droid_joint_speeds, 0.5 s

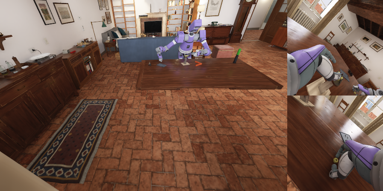R joints 17 47 44 89 74 -79 -45, 380 -551 756, 1 0 -100, 96 28 1, 15, tips 17 26 107, 17 68 108, 7 43 74, -10 40 66. L joints 70 24 -37 96 93 -40 37, 552 -71 938, -27 -95 -13, -96 28 -2, 24, tips 15 -20 124, 15 -74 125, 6 -44 75, -10 -40 66. Torso joints 321. Base. Camera 2521 -705 1571, -80 -7 -59, -5 100 -5

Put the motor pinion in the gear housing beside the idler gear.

[0.00, 0.00, 0.00, 0.00, 0.00, 0.00, 0.00, 0.90, 0.000, 0.007, -0.002, 0.002, -0.006, -0.003, 0.000, 0.000, -0.010, 0.000, 0.002, -0.010, 0.00, 0.00, 0.00, 0.00, 0.00, 0.00, 0.00, 0.74, 0.000, 0.000, 0.000, 0.000, 0.000, 0.000, 0.000, 0.000, 0.000, 0.000, 0.000, 0.000, 0.000, 0.000, 0.000, 0.000]
